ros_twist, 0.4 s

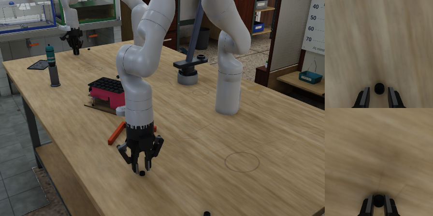R 303 -723 32, 0 0 -100, 34 -94 0, 15. L 553 489 38, 0 0 -100, -98 17 0, 28. Camera 906 1118 586, -50 -74 -46, -83 56 0

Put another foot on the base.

right_twist: {linear: {x: 0.010, y: 0.047, z: 0.060}, angular: {x: 0.00, y: 0.00, z: 0.00}}
right_gripper: {position: 0.000}
left_twist: {linear: {x: -0.001, y: 0.001, z: -0.026}, angular: {x: 0.00, y: 0.00, z: 0.00}}
left_gripper: {position: 0.028}
